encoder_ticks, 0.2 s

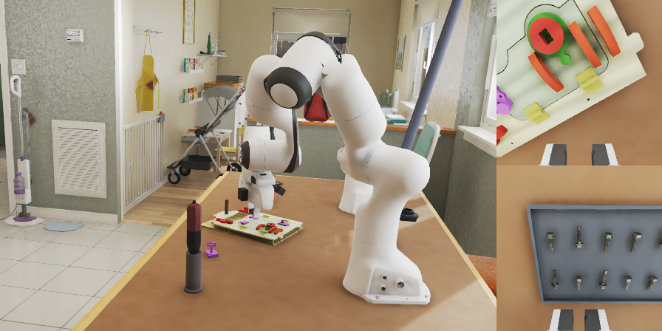R joints -20 23 -7 140 10 18 -173, 478 -591 46, 0 0 -100, -68 -74 0, 9. L joints -41 38 70 143 -61 41 -70, 420 97 96, 0 0 -100, -54 84 0, 19. Camera 208 1623 590, 15 -96 -22, -99 -16 4
1821,2306,1963,3642,2157,2251,74,9,1578,2476,2845,3670,1355,2512,1255,19

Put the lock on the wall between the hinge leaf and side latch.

1822,2306,1963,3641,2157,2251,75,9,1560,2452,2837,3673,1381,2502,1386,19
